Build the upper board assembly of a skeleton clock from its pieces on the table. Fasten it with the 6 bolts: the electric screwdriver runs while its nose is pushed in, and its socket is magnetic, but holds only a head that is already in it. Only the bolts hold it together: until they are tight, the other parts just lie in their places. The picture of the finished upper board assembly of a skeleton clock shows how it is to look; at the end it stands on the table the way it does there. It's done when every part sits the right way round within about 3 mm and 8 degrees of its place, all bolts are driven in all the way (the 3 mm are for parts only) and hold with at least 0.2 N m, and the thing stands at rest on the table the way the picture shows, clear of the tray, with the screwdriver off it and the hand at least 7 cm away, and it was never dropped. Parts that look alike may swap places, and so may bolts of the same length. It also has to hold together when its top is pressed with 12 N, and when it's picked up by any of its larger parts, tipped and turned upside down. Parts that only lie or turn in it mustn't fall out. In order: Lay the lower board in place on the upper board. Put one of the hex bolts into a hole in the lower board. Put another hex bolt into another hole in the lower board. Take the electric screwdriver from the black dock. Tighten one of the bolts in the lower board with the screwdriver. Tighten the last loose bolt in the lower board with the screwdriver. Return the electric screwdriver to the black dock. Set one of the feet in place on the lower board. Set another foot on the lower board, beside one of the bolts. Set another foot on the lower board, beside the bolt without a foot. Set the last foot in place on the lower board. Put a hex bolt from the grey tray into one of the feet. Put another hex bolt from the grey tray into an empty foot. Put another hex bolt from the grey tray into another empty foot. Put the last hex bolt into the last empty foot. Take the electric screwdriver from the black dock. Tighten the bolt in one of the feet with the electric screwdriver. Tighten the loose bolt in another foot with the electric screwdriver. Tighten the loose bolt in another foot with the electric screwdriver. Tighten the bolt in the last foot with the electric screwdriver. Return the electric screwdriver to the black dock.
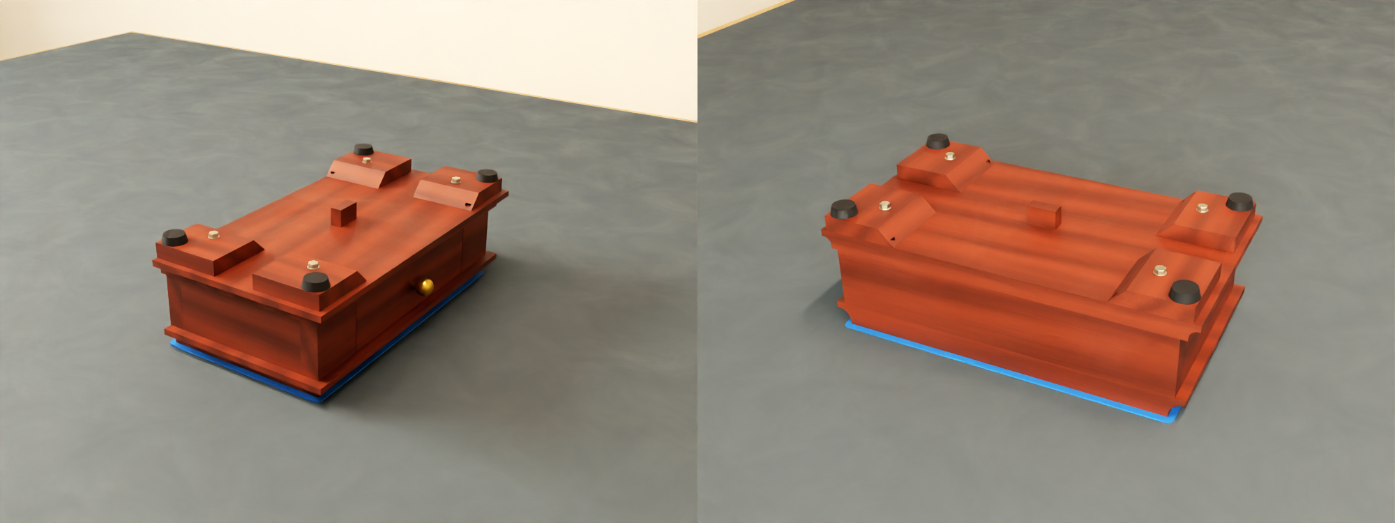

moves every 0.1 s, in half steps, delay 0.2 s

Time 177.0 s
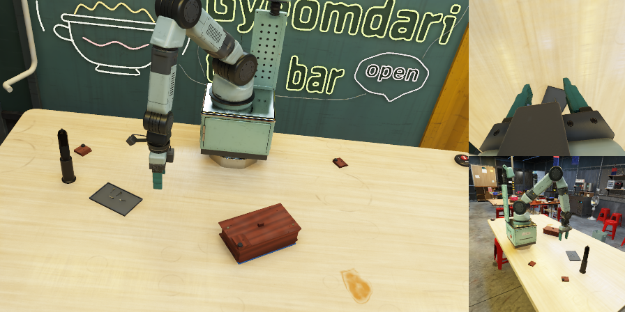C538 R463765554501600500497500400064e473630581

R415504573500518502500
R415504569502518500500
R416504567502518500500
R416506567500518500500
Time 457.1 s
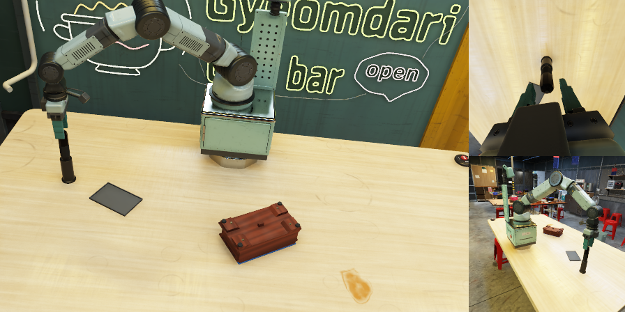C538 R384738574500600499490501599050e454642590

R500478498500498500500
hold
hold
hold
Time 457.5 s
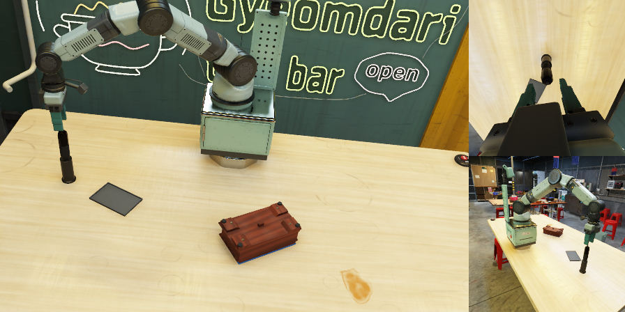C538 R384731574501600500489500599050e456639591

R500500500
hold
hold
hold
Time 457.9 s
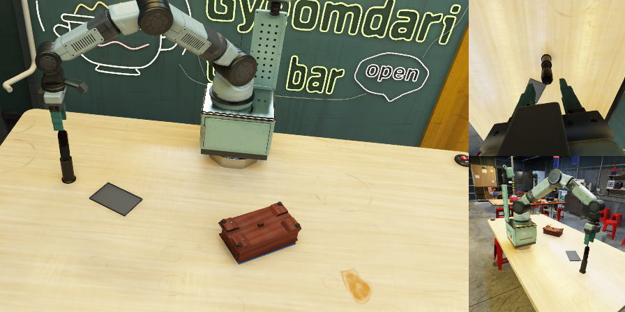C538 R384731574501600500489500599050e456639591

hold
hold
hold
hold
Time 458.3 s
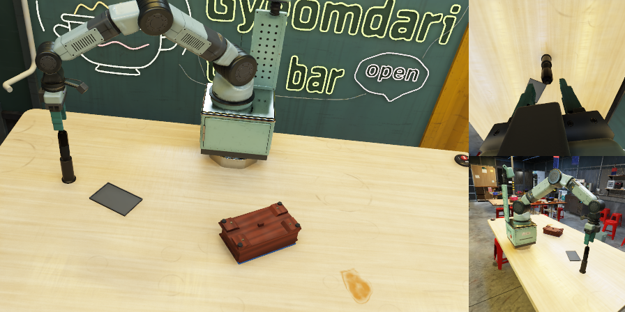C538 R384731574501600500489500599050e456639591

done
